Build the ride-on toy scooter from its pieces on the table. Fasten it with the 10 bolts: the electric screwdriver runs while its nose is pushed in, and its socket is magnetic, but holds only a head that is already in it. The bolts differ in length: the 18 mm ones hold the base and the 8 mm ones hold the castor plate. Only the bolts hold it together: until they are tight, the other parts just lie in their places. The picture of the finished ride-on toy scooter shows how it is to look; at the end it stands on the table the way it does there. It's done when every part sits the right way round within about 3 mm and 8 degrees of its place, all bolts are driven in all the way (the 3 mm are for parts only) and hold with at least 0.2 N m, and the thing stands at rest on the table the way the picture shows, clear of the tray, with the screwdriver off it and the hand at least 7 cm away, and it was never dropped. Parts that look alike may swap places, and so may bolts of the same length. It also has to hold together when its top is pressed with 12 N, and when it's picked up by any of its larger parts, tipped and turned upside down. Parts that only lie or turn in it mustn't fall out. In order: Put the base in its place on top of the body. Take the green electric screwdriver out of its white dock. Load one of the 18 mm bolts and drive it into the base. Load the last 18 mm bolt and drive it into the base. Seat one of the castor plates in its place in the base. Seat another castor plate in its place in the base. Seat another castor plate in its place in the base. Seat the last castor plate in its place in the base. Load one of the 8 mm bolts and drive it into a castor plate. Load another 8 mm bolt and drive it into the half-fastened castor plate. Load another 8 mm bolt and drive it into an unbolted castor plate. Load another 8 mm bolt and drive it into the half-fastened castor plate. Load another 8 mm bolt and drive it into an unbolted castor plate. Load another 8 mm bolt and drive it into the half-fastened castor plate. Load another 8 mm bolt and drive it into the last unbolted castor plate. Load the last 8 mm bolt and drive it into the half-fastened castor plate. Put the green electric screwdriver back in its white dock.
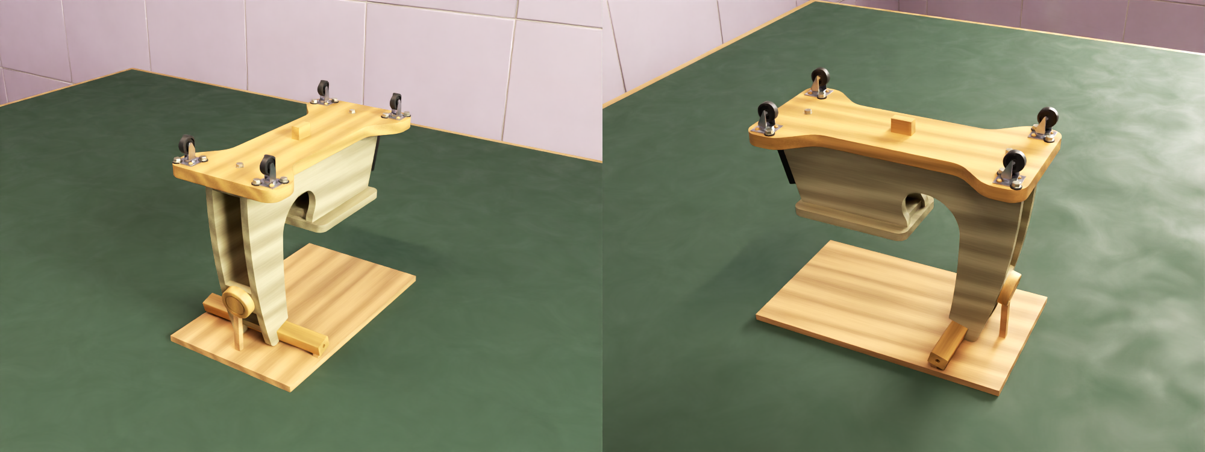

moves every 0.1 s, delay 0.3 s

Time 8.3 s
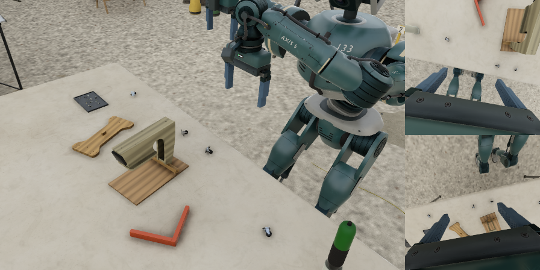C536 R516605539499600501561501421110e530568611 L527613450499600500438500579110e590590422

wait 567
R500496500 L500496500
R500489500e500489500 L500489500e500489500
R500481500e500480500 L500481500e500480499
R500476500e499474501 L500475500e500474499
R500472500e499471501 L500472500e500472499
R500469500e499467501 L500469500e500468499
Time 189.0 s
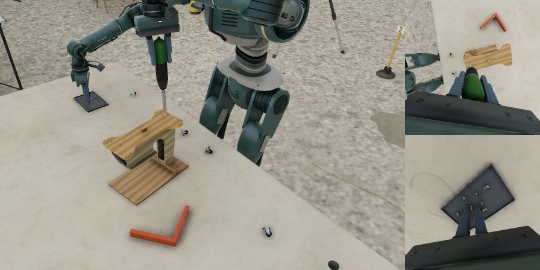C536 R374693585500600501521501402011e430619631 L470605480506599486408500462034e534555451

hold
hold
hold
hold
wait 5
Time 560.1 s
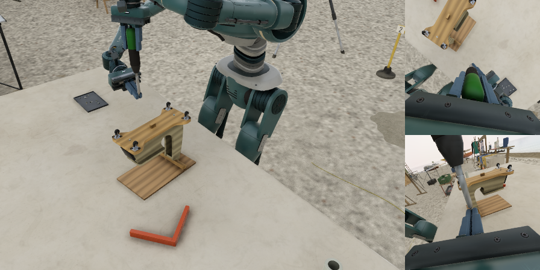C536 R445654520558527424420501439002e429620632 L443611520495599486405500531034e500565475

R500495500
R500494500
R500493500498499498500
R500493499494500495500
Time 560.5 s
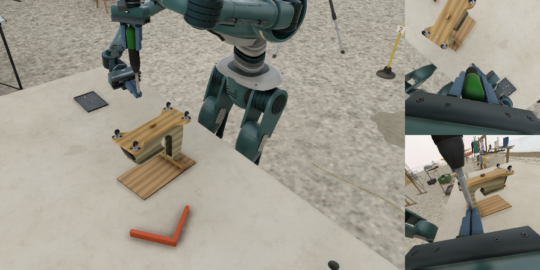C536 R445653520558528424420501439002e428619633 L443611520495599486405500531034e500565475

R500494499491500493500
R501496499490500492500
R501497499489500492500e510515496
R502498498489500491500
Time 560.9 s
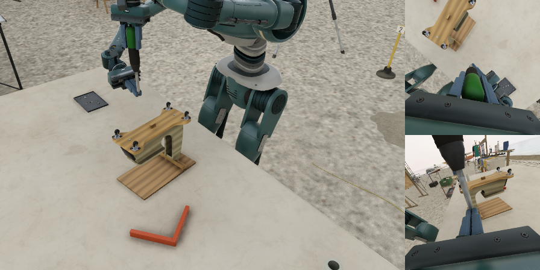C536 R445651520560520422421501439002e430621633 L443610519495599486405500531034e500564475

R501498499491500492500
R501498499494500495500
R500499500
R501501500
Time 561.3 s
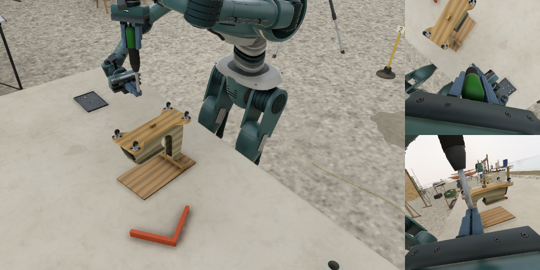C536 R445651519561504421421501439002e433626631 L443610519495599485405500531034e500564475

R501503500
hold
R500501500
hold
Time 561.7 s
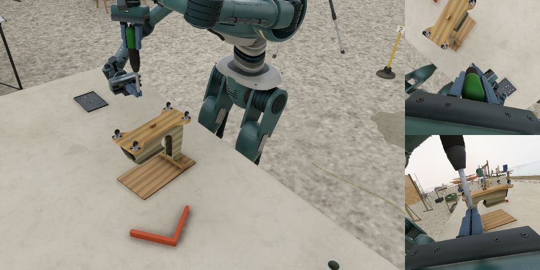C536 R445651519561499421421501439002e435629631 L443610520495599486405500531034e500564475

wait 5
R500500500500500500514
R500500500500500500513
hold
hold
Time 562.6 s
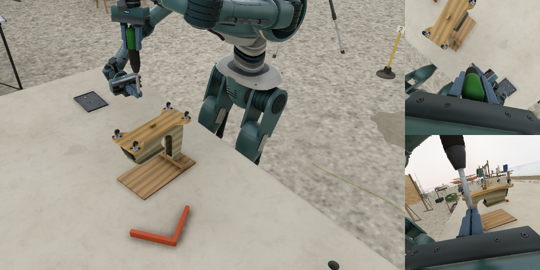C536 R445652519561499421421501439002e435629630 L443611520495599486405500531034e500564475

R500500501
R497500504
R495501506
R494502507
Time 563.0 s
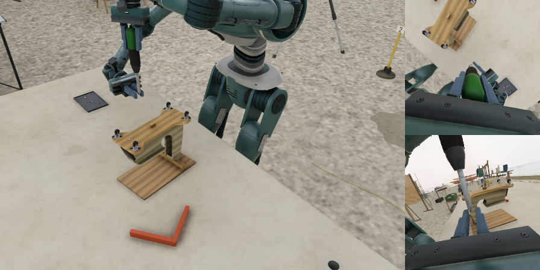C536 R445652519561499421421501439015e435629630 L443611520496599486405500531034e500565475

R496503506
R498502504
hold
R500500500
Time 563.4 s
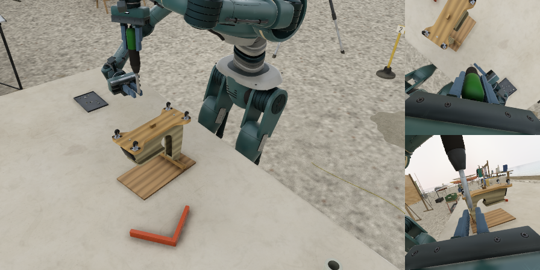C536 R443652522561499421421501439015e435629632 L443611520495599486405500531034e500565475

hold
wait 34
R497501504 L500495498
R493503509501500501500 L500491494
R484510517506500506500 L498490482
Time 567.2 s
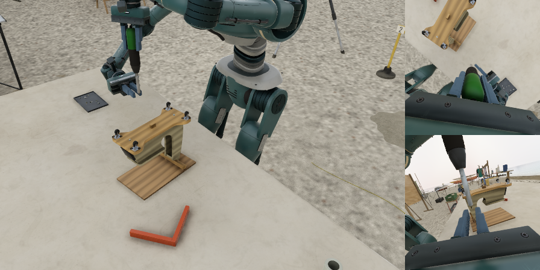C536 R443653522561499421421501439015e435629632 L443611520495599486405500531034e500565475

R475517524513500513500 L497492468
R468522529518499518500 L495493457
R464524532521499521500 L493493452
R461525535523499523500 L493493450
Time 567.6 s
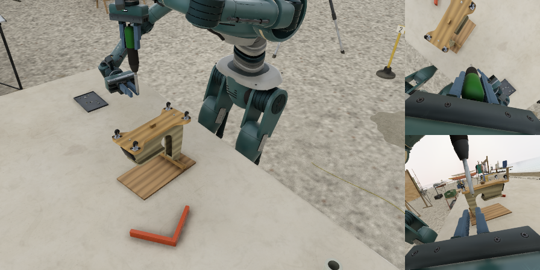C536 R438656527561508421421500439015e434627634 L442608514495599486405500532034e502564473

R459525536524498523500 L493494450
R458524537524497523500 L494494449
R457524539524497523500e491476502 L494494449
R457524540524498523500 L494493450
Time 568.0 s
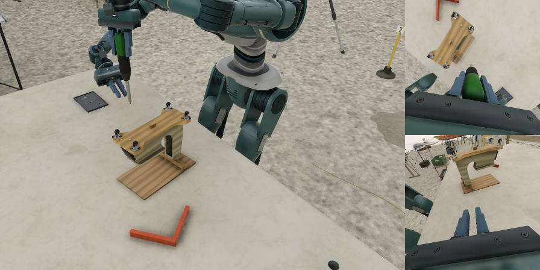C536 R423666542553550431422496437015e429614640 L439606494495599486405500531034e507564467

R458524541524497522500 L493492451
R459524540524497522500 L493493455
R459523538525497522500 L494496461
R464524533523497520500 L496501474
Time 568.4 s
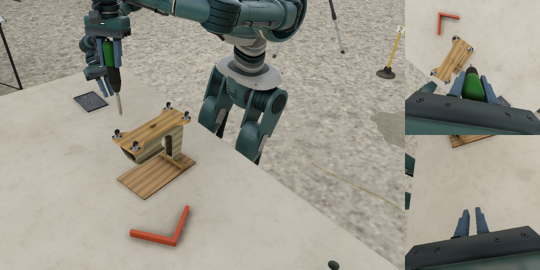C536 R405676559533584457426495433015e425604642 L436604472496599486405500531034e511564463

R471526527521497517500 L498506487
R483522517514497511500 L499506497
R495516506
R501510501 L500499501
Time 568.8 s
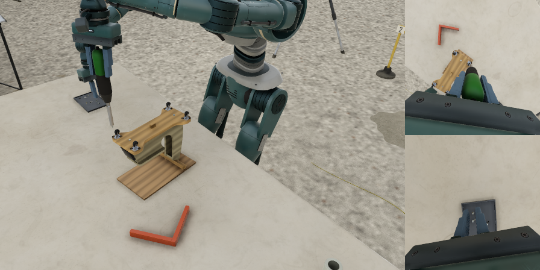C536 R389687575507599491430499428015e423602638 L433603458495599486405500531034e510564464

hold
hold
hold
hold
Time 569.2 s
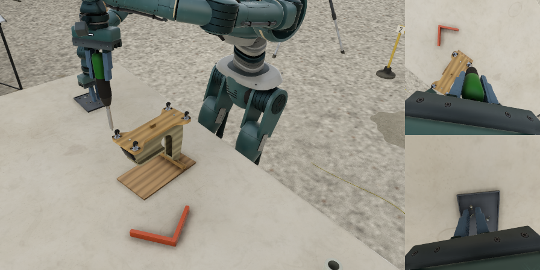C536 R387693578501600500432501427015e423605635 L433605457495599486405500531034e510565464

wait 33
L501501500
L501503500
L501505500
L500505501
L500505501
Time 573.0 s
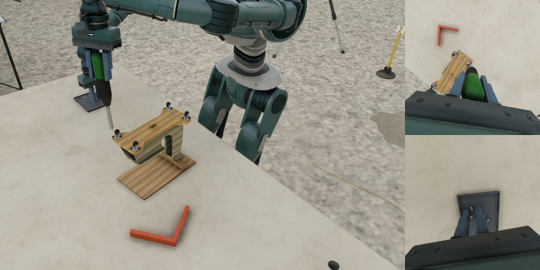C536 R387693578501600500432501427015e423605635 L433605457495599486405500531034e510565464

L500505501
L501505501
L501505501
L500504500
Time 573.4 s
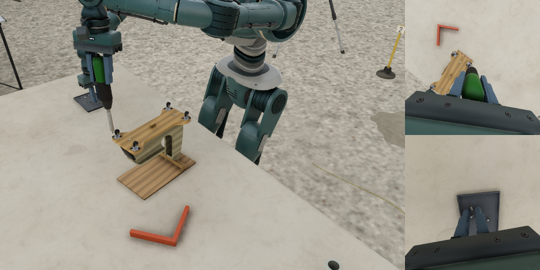C536 R387693578501600500432501427015e423605635 L433608457495599486405500531034e510566463

L500504500
L500504500
L500505500
L500504500
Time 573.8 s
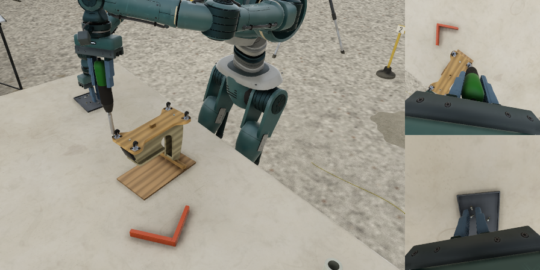C536 R387693578501600500432501427015e423605635 L433611458495599486405500531034e510568462

L500499500
L500498500
hold
hold
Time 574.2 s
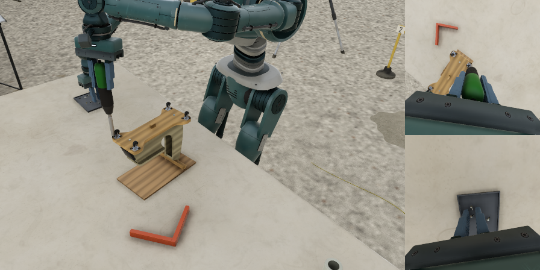C536 R387692578501600500432500427015e423605635 L433612458495599486405500531034e511568462

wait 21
L500498500
hold
L499499500
L500500500
hold
hold
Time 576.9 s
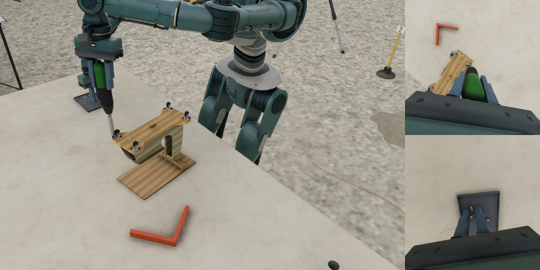C536 R387693578501600500432501427015e423605635 L433611458495599486405500531034e510568462

L500499500
hold
hold
hold
hold
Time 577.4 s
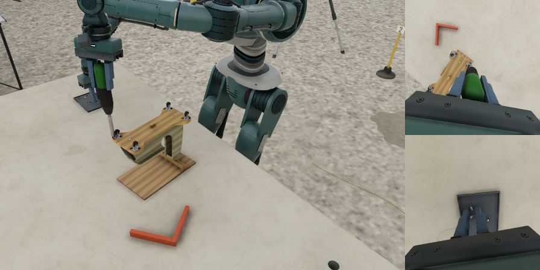C536 R387693578501600500432501427015e423605635 L433612457495599486405500531034e510568462

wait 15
L500501500
L500505500
L500509500
hold
hold
hold
L500506500
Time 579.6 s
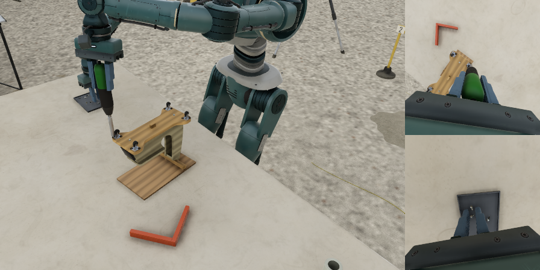C536 R387692578501600500432500427015e423605635 L433613458495599485405500531034e510569462

hold
hold
L500506499
hold
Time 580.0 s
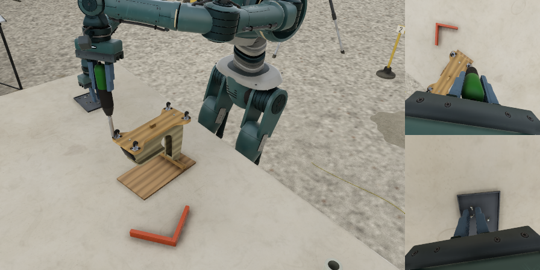C536 R387693578501600500432500427015e423605635 L433613458495599485405500531034e510569462

L500507500
hold
hold
hold
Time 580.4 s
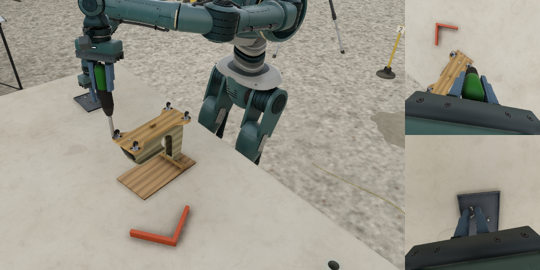C536 R387693578501600500432500427015e423605635 L433613458495599486405500531034e511569462

hold
hold
hold
L500507499
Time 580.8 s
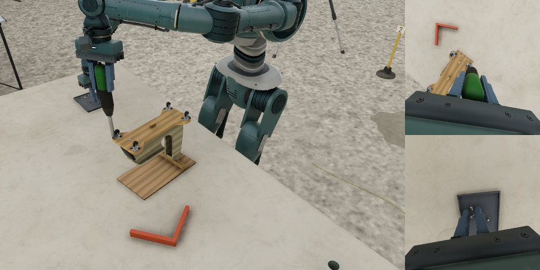C536 R387693578501600500432500427015e423605635 L433613458495599485405500531034e511569462

hold
hold
hold
hold
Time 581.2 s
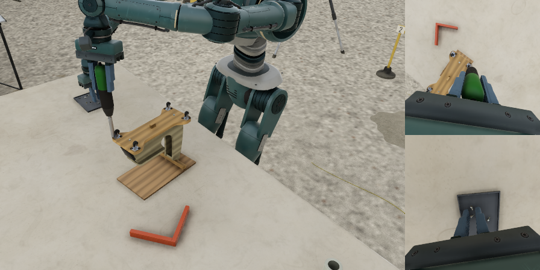C536 R387692578501600500432500427015e423605635 L433613458495599485405500531034e511569462

hold
hold
L499507500
hold
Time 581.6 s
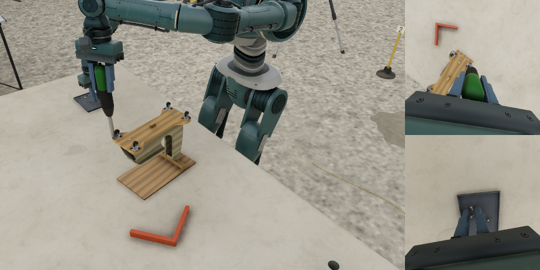C536 R387692578501600500432500427015e423605635 L433614458495599486405500531034e511569462

hold
hold
hold
hold
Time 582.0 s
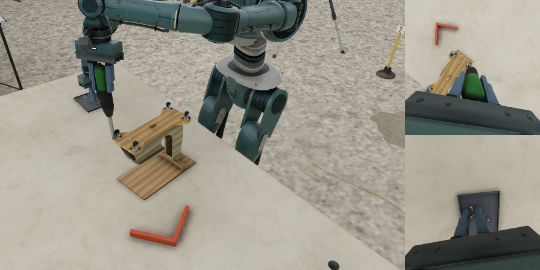C536 R387692578501600500432500427015e423605635 L433614458495599485405500531034e510569462

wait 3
L500506500
L500503500
L501500501500500500500
L500500505497500500500
L499501509495500499500
L498502511493500498500
L497502513492500498500
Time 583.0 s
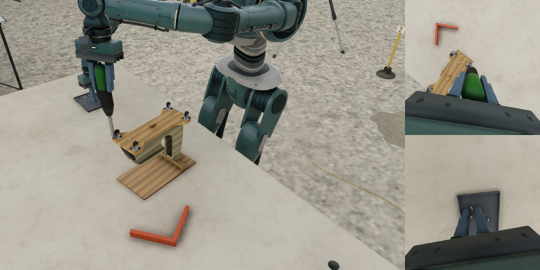C536 R387693578501600500432500427015e423605635 L433613458495599485405500531034e511569462

L497503514491500498500
L497504515490501498500
L498504515490501498500
L498504515490500499500
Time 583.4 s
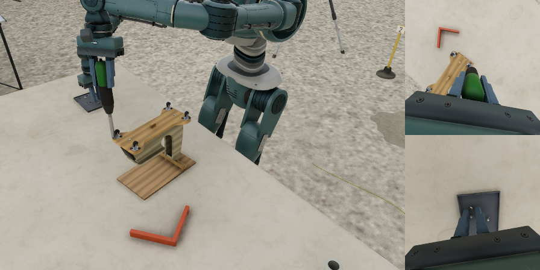C536 R387693578501600500432500427015e423605635 L432613462497597475405505530034e509567464

L499505514491500499500
L499505511493500499500
L498504509494500498500
L498503506496500499500
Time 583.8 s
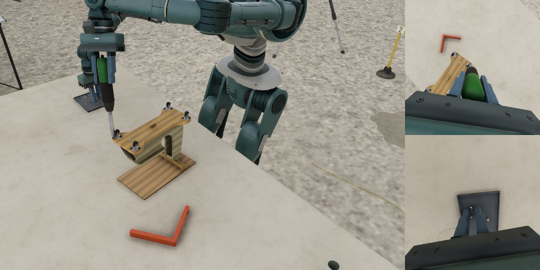C536 R387692578501600500432500427015e423605635 L431614469499591458405512529034e504566469

L499501504498500499500
L500499502
L500496502
L499494503
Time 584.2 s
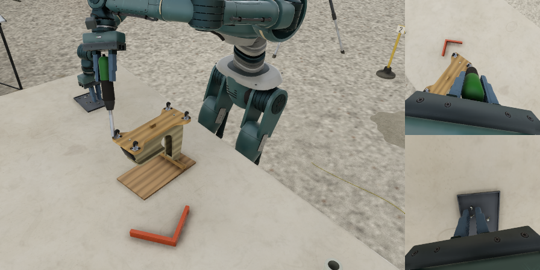C536 R387693578501600500432500427015e423605635 L431615472500586450405516528034e502566472

L499494503
hold
hold
hold
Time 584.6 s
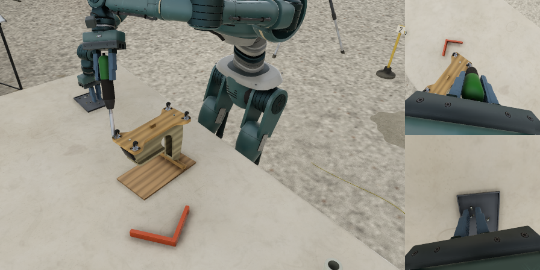C536 R387693578501600500432501427015e423605635 L431614473500587450405516528034e502565473

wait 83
R500501500
R500504500
R501506500
R501506500
R500505500
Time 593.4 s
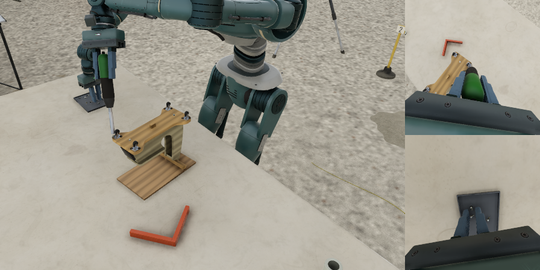C536 R387693578501600500432501427015e423605635 L431614473500587450405516528034e502565473

R500505501
R501506501
R500506501
R500500500
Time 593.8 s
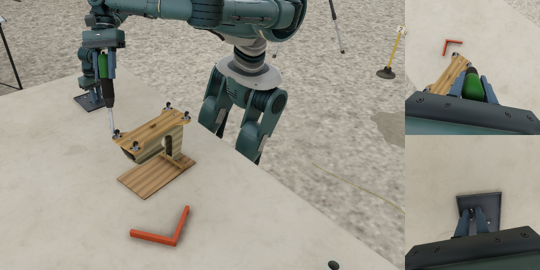C536 R387695578501600500432501427015e423606634 L431614473500587450405516528034e502565473

hold
hold
hold
hold
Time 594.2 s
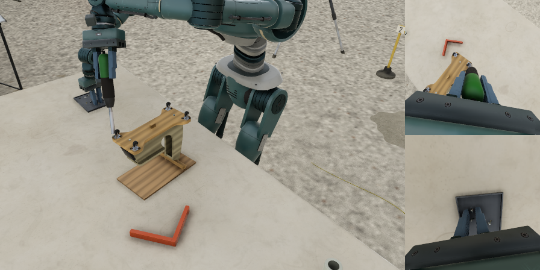C536 R387696578501600500432501427015e423607633 L431614473500587450405516528034e502565473

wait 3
R499500501
R498500503
R497500503
hold
hold
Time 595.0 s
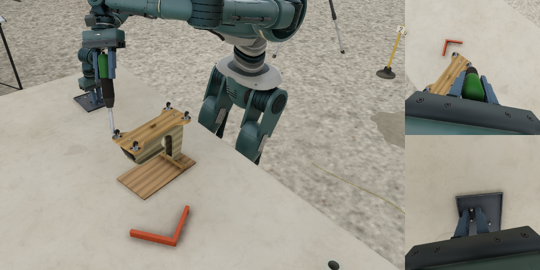C536 R386696578501600500432501427015e423607633 L431614473500587450405516528034e502565473

hold
hold
hold
hold
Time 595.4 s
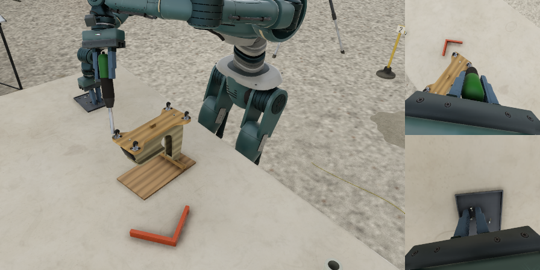C536 R386696579501600500432501427015e423606634 L431614473500587450405516528034e502565473

hold
hold
hold
hold
R500500500500500500485
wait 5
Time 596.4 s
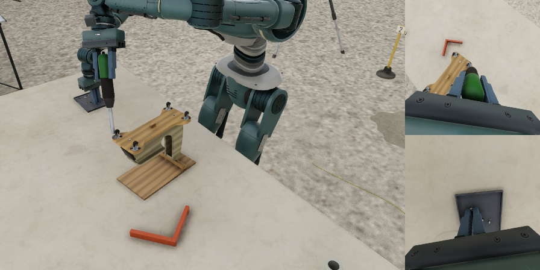C536 R386696579501600500432501427002e423606634 L431614473500587450405516528034e502565473

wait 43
R500499500 L500498500500500500500
R500494500 L501495497503500501500
R502487498498500499500 L502491492506500501500
R509480490494501495500 L502484485511500502500
R518477481489502490500 L503479485514500502500
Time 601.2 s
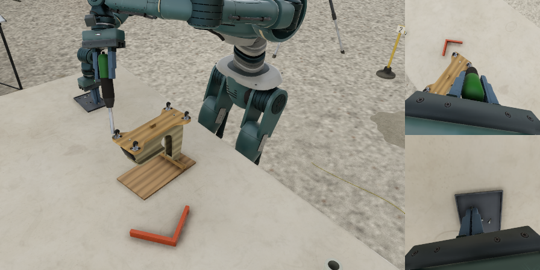C536 R386696579501600500432501427002e423606634 L431614473500587450405516528034e502565473

R529479472485503487500 L505477497513500502500
R538481467483503485500 L507481514509500502500
R540481465482503484500 L508490532506500501500
R539480464481503484500 L510498543504500501500
